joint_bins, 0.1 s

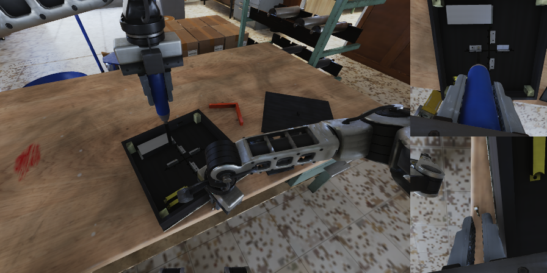R joints 70 23 -102 115 -115 81 -32, 301 -36 785, 0 0 -100, 79 61 0, 11. L joints 100 29 -85 95 -80 99 -93, 445 96 1036, 0 0 -100, 34 -94 0, 31. Torso joints 395. Base. Head -1 48. Camera 119 -1 1266, 67 -1 -75, -1 -100 0

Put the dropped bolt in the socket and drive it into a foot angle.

129 127 125 127 128 125 128 25 128 128 128 128 128 128 128 1 129 128 128 128 128 128
